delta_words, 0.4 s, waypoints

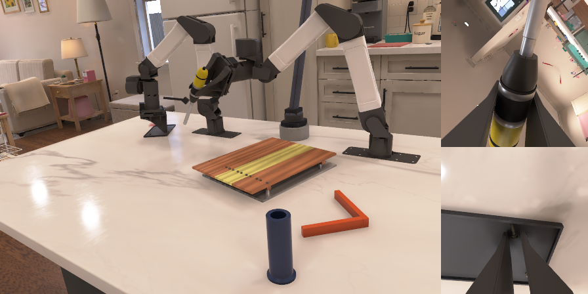R -259 395 1435, -7 100 -2, 23 -1 -97, 14. L -90 187 1070, -78 -3 -63, 49 59 -64, 31. Camera 411, -3 32 95, 100 10 0

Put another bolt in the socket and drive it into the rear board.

R right 0 close 5 L right 0 close 5
